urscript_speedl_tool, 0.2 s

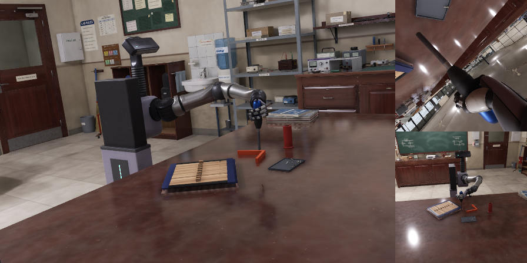R 176 303 1638, -73 13 -68, 69 11 -72, 0, tips 13 41 102, 18 48 103, 4 35 102, -10 43 101. Base. Camera 526, -2 20 98, 99 11 0

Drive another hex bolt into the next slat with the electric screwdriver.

speedl(in_tool([0.068, 0.164, -0.136, -0.71, 0.01, -0.13]), a=5)
rq_move(255)
set_thumb([0.000, 0.000, 0.000])
set_index([0.000, 0.000, 0.000])
set_middle([0.000, 0.008, 0.005])
set_ring([0.000, 0.000, 0.000])
set_base([0.000, 0.000, 0.00])
